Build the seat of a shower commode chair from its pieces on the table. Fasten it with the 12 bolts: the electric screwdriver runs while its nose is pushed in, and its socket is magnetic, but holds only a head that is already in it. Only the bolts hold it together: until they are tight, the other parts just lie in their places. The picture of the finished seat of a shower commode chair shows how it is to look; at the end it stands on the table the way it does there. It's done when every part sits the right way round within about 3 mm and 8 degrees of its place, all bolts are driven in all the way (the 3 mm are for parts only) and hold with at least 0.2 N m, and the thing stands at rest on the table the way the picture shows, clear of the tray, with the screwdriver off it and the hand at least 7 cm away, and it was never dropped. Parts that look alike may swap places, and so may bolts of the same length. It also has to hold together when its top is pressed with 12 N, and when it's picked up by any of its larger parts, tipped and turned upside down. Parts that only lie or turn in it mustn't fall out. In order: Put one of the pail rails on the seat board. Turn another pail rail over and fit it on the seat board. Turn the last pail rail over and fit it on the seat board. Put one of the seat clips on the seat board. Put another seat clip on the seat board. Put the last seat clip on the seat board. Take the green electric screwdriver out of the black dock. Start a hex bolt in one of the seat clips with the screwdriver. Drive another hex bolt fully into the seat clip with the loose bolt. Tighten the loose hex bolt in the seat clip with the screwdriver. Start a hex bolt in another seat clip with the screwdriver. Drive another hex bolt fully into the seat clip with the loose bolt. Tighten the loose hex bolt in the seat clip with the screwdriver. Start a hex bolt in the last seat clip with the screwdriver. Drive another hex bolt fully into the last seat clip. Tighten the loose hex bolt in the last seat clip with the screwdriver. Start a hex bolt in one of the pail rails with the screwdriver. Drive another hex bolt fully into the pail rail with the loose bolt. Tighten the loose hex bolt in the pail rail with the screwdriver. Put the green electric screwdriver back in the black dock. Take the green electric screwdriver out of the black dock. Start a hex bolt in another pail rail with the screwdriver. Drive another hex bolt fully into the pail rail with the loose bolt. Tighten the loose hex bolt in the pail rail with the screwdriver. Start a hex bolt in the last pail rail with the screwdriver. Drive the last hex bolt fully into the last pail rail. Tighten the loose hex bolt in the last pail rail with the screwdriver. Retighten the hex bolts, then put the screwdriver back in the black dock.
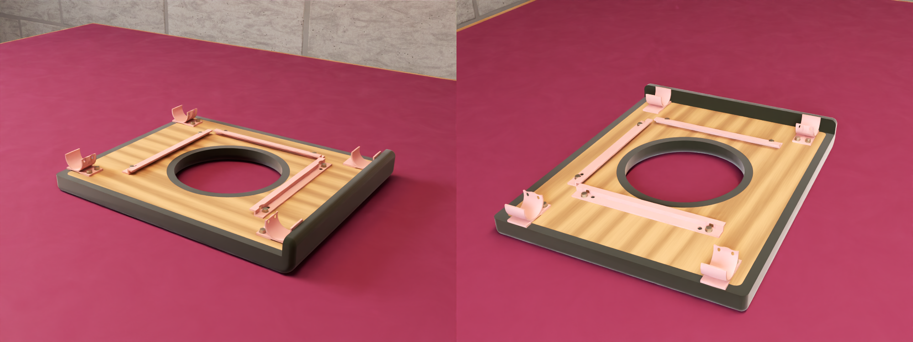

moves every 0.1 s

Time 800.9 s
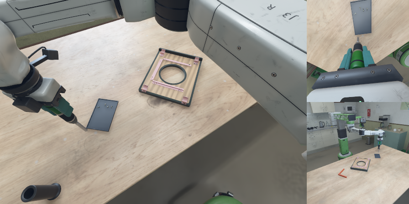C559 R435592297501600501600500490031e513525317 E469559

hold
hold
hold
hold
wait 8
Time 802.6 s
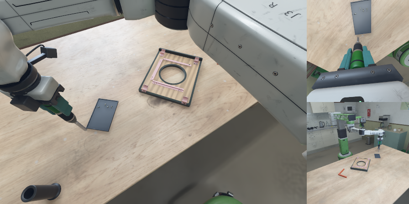C559 R435590297501600501600499490031e513524317 E469559

R502474503500499500500
R507477509500497500500
R514483517500494500500
R523490528500490500500
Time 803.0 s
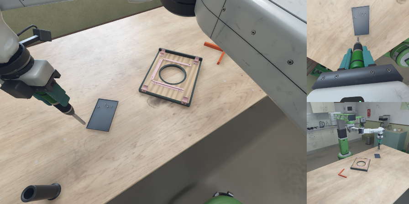C559 R437581300500600501600500495031e517519318 E469559

R531495537500488500500
R535498541500486500500
R535498541500485500500
R535499542500485500500
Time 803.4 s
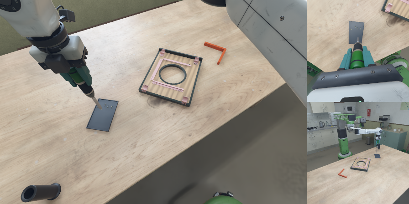C559 R451580317500600501599500515031e533518324 E469559

R535499543500485500500
R536499543500485500500
R536499542501486500500
R535499543501486500500
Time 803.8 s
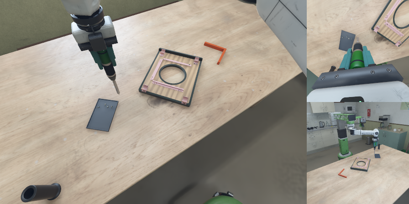C559 R467580335499600501593500536031e549519327 E469559

R534498544500485500500
R535498544500485500500
R535498542500485500500
R535499542500485500500
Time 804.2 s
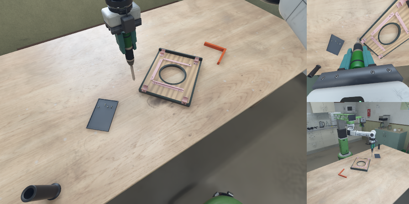C559 R481580354499600501583501556031e560519328 E469559

R534500543500485500500
R534499543501485500500
R535498542501485500500
R536498542500485500500
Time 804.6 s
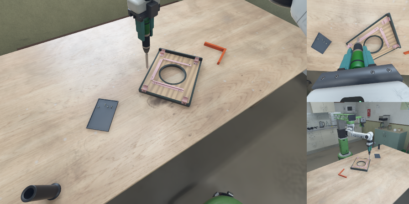C559 R496580372498600501569501573031e566521327 E469559

R537499542500485500500
R537498542501485500500
R535498541501486500500
R529500536500488500500
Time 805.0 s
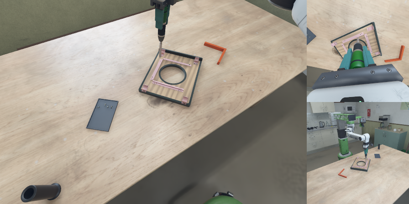C559 R512580390498600500552501586031e567522327 E469559

R521503528500490499500
R513510516501494499500
R506513507501497500500
R502509502
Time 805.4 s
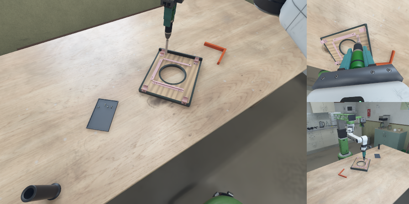C559 R518584398498600500543501590031e563525328 E469559

hold
hold
hold
hold
hold
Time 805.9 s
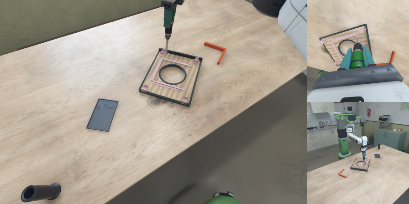C559 R518585398498600500543501590031e563525328 E469559

hold
hold
hold
hold
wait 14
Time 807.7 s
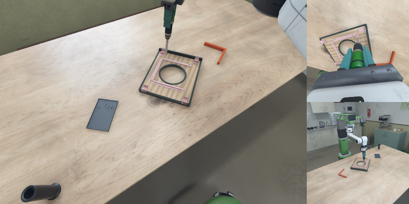C559 R518585398498600500543501590031e563525328 E469559

hold
hold
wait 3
R500499500
R500500500
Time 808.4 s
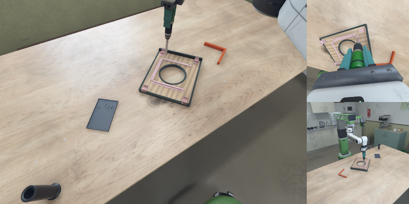C559 R518585398498600500543501590031e563525328 E469559

R500502499
R501504499
R501504500
R501504500
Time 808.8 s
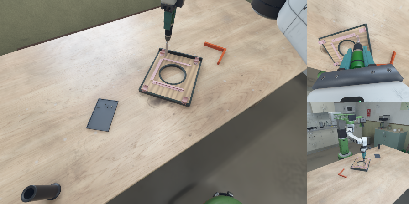C559 R518587398498600500543501590031e563526328 E469559

R500504500
R501504500
R500504500
R500504500
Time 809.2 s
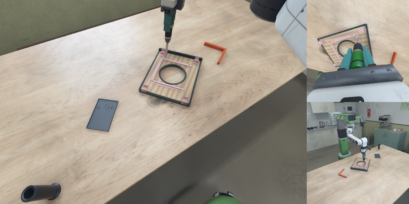C559 R518589398498600500543501590031e563527328 E469559

R500505499
R501504499
R501504499
R500503500
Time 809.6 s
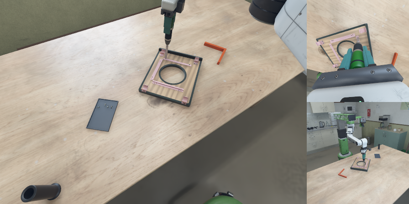C559 R518592398498600500543501590031e564529328 E469559

R500503500
R500499500
hold
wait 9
R500499501
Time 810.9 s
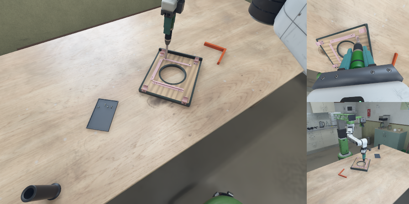C559 R518592398498600500543501590031e564529328 E469559

R500500501
R499500498
R498500496
R501500498
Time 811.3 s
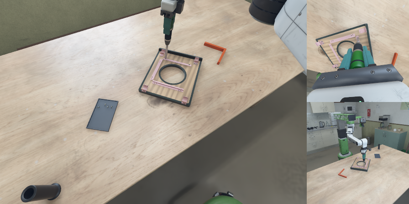C559 R518592398498600501543500590031e564529328 E469559

R503500500
R500500501
R498501500
R499501498
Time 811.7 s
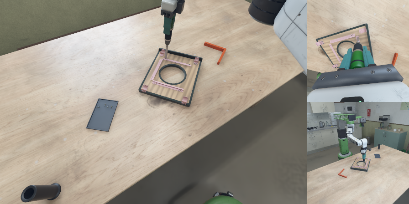C559 R518592398498600500543500590031e563529328 E469559

R502501497
hold
R501502498
R500503499
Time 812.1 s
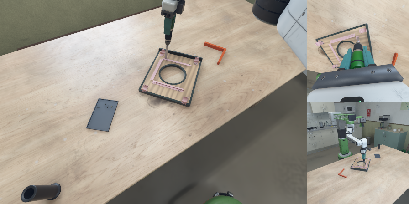C559 R519592398497600501543500590031e565529328 E469559

R500504499
R499505499
R499505500
hold
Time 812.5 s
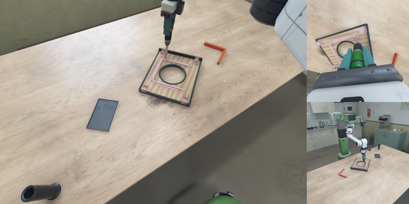C559 R518593398498600501543500590031e564529328 E469559

R500504500
hold
hold
R500504499
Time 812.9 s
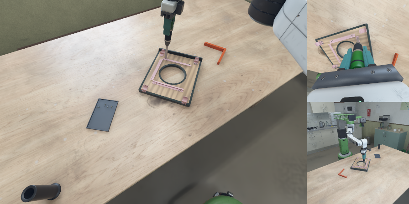C559 R518593398498600501543500590031e563530328 E469559

hold
hold
hold
R500504500
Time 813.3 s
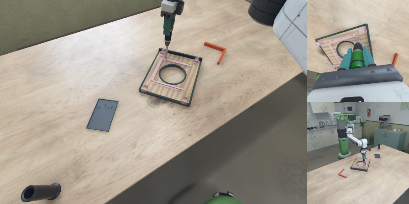C559 R518593398498600501543500590031e564530328 E469559

hold
R500504499
R500504499
hold
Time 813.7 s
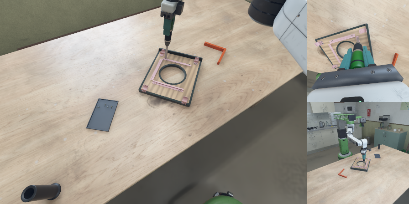C559 R518593398498600501543500590031e563530328 E469559

R500505499
hold
hold
hold
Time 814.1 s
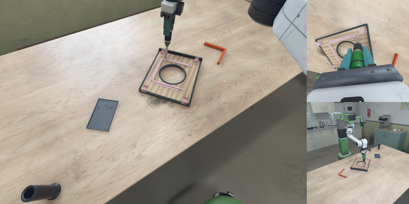C559 R518593398498600501543500590031e564530328 E469559

hold
hold
hold
hold
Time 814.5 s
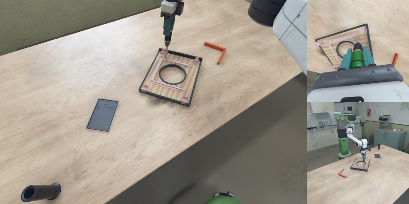C559 R518593398498600501543500590031e564530328 E469559

hold
hold
hold
R500504500
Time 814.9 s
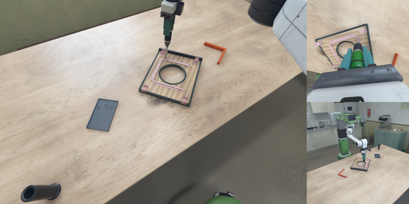C559 R518593398498600501543500590031e564530328 E469559

hold
R500504499
hold
hold
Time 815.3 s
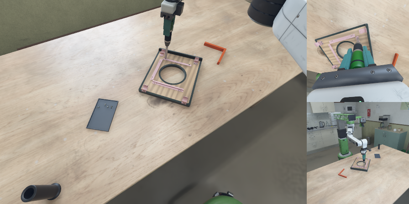C559 R518594398498600501543500590031e563530328 E469559

hold
hold
hold
hold
